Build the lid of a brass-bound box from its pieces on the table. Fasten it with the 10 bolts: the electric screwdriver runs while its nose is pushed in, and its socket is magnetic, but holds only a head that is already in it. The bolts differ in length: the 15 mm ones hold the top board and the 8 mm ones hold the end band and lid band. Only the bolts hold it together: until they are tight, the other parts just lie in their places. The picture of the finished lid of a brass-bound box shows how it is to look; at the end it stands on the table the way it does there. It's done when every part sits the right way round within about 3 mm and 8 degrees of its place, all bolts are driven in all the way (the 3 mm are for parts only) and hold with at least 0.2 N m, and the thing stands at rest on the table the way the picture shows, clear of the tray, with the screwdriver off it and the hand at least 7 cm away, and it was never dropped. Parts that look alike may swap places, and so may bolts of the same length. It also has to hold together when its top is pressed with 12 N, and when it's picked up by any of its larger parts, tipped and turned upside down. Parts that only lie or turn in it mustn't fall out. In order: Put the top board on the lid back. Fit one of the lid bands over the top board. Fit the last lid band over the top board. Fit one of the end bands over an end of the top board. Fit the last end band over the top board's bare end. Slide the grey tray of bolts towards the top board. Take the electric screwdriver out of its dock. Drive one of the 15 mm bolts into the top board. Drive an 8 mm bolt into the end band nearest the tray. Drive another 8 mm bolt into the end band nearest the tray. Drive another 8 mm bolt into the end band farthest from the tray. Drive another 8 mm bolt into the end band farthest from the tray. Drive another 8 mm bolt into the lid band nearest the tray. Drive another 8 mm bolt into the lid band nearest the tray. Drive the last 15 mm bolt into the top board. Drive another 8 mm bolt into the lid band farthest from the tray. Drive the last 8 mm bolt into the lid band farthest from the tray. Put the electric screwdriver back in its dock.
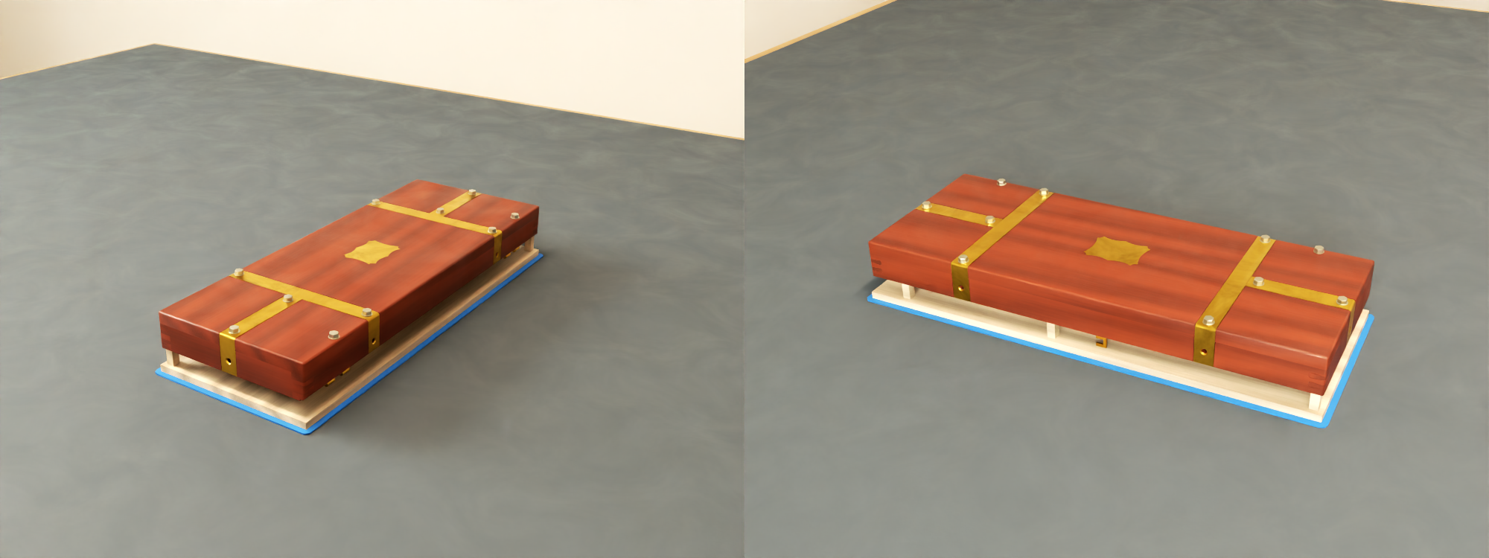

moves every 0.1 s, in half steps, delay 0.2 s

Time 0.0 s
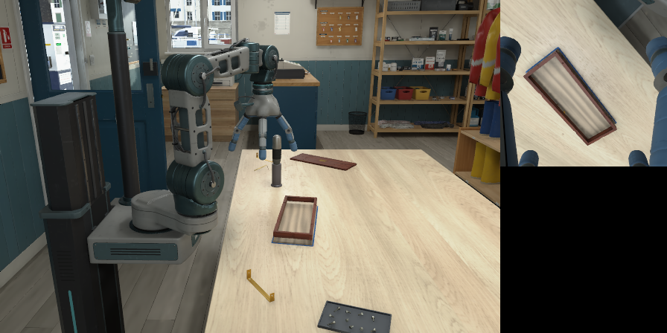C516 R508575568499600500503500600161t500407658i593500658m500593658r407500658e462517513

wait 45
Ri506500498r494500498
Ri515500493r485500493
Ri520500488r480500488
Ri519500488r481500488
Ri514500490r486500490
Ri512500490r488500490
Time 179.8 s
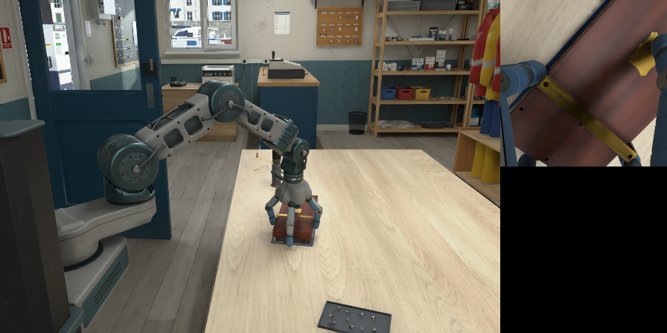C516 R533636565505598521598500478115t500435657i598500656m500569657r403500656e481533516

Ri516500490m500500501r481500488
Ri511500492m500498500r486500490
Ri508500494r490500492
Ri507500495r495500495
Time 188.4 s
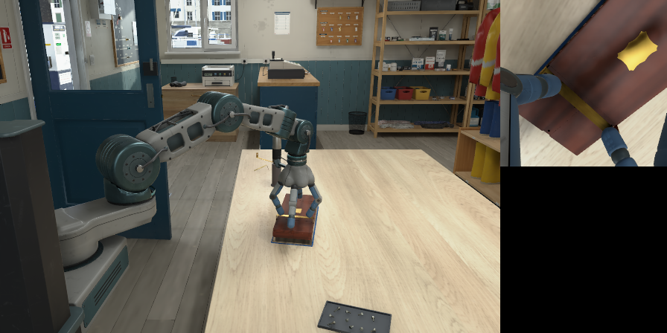C516 R534628566500600501598500479074t500452657i621500640m500545657r379500640e480541523

Rt500496500m500504500
R496502501i501500499m500504500r499500499
hold
Rt500499500
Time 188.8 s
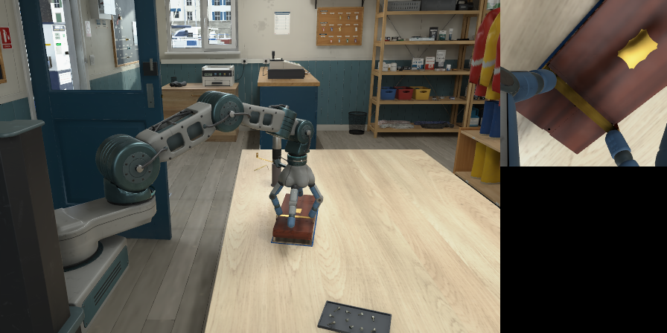C516 R534628565500600501598500479083t500448658i623500638m500550657r377500638e480540523

R499502501
Rt500501500
Rm500499500
Rt500502500
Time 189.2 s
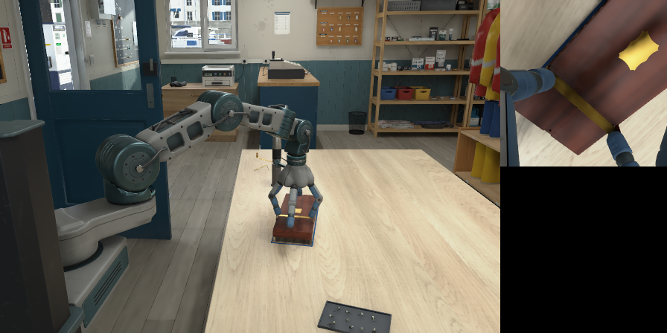C516 R534628566500600501598500479085t500448657i624500638m500552657r376500638e479540523

hold
Rt500502500m500498500
Rt500502500
Rm500498500e493504507
Rt500502500
Rm500498501
hold
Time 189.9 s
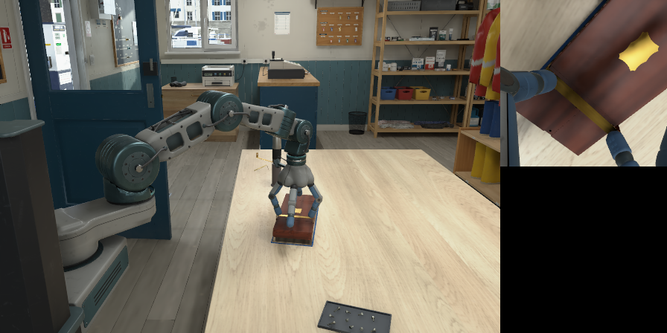C516 R534628566500600501598500479081t500450657i624500638m500550657r376500638e479541524

R501500499t500490501m500509501
R500492500t500482500m500518500
R500484500t500481499m500521499
R500476500t500492499m500510499
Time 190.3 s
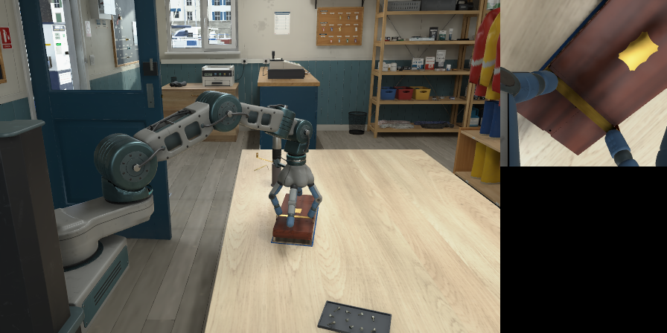C516 R534628566501600501598500479088t500446658i624500638m500553658r376500638e478540524

R500476500t500500499m500502500
Rt500503500m500498500
Rm500498500
R500500500
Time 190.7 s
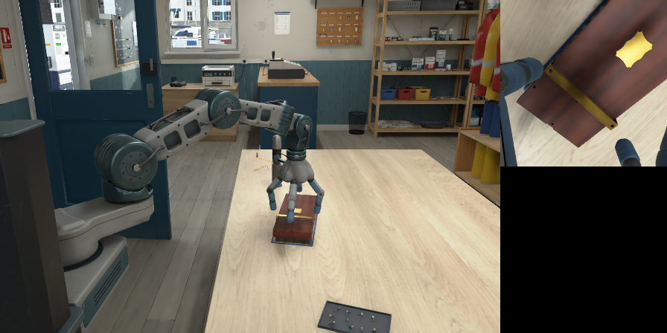C516 R534623566501600501598500479113t500434657i624500638m500566658r376500638e478538523

hold
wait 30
R500504500t500510500m500491500
R500512500t500513500m500488500
R500516500t500512500m500488500
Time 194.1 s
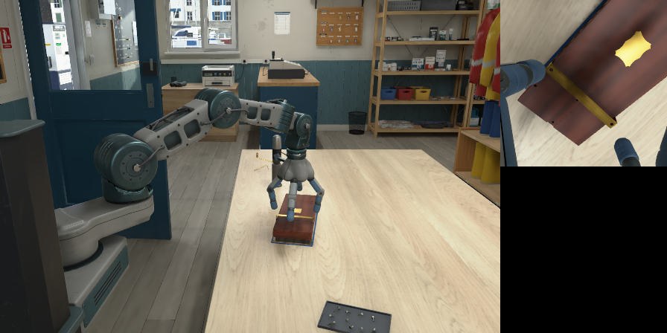C516 R534623566501600501598500479107t500438657i624500638m500563658r376500638e478539523

R500516500t500505500m500495500
R499512499t500503500m500495500
R497510500t500505500i500500501m500492499r500500501
R499508501t500513498i498500502m500480496r502500502
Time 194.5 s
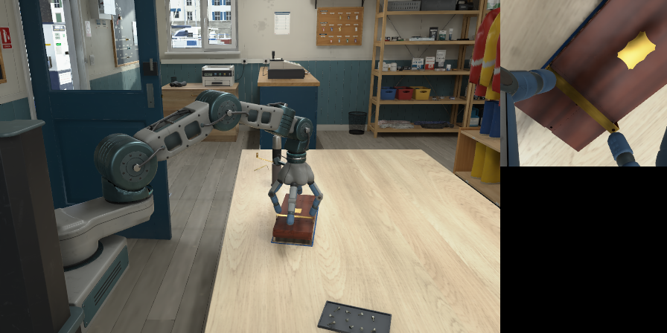C516 R534627566500600501598500479085t500449657i624500638m500553658r376500638e478540524

R500504500t500500501i500500501m500499500r500500501
Rt500496501
hold
Rt500497500
